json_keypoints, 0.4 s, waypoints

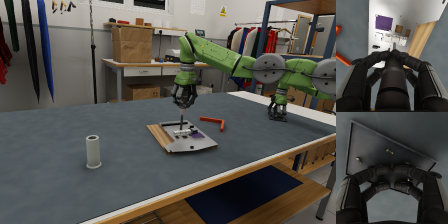R 574 -226 1, 3 4 -100, -89 45 -1, 4, tips 19 -10 130, 18 10 130, -18 11 131, -18 -11 131. L 592 463 152, 7 -4 -100, -1 100 -4, 0, tips 22 5 141, 18 -10 143, -18 -9 143, -18 17 145. Base. Camera -129 990 404, 81 -50 -31, -51 -86 6
{"right": {"points": [570.7, -230.2, 120.5, 584.9, -231.0, 0.7, 563.1, -220.1, 0.5], "thumb": [18.7, -10.0, 130.0], "index": [18.4, 10.3, 130.0], "middle": [-18.4, 11.0, 130.6], "ring": [-18.4, -11.0, 130.7]}, "left": {"points": [583.6, 468.1, 271.1, 591.8, 473.0, 151.1, 592.1, 453.0, 152.0], "thumb": [21.8, 4.9, 141.2], "index": [18.4, -9.9, 143.4], "middle": [-18.4, -8.8, 143.3], "ring": [-18.4, 16.8, 145.1]}, "base": [0.0, 0.0, 0.000]}

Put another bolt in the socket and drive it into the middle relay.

{"right": {"points": [570.6, -230.0, 117.7, 582.9, -229.7, -2.1, 565.0, -220.8, -2.2], "thumb": [18.7, -6.6, 130.6], "index": [18.4, 6.8, 131.0], "middle": [-18.4, 5.7, 130.6], "ring": [-18.4, -6.5, 130.7]}, "left": {"points": [583.5, 467.7, 264.2, 591.0, 472.3, 144.1, 591.3, 452.3, 145.0], "thumb": [18.1, -3.3, 136.5], "index": [18.4, 12.4, 131.0], "middle": [-18.4, 11.9, 130.9], "ring": [-18.4, -11.1, 130.9]}, "base": [0.0, 0.1, 0.000]}
